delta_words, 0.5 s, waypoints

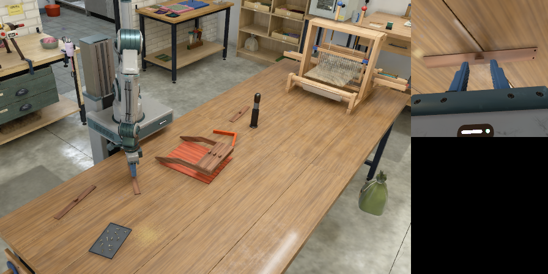R -280 1058 1294, 1 100 1, -31 0 95, 36. Base. Camera 1863, 2 55 83, 100 -4 0

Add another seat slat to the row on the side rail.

R left 1 down 27 near 1 tipnear 1 B500500500
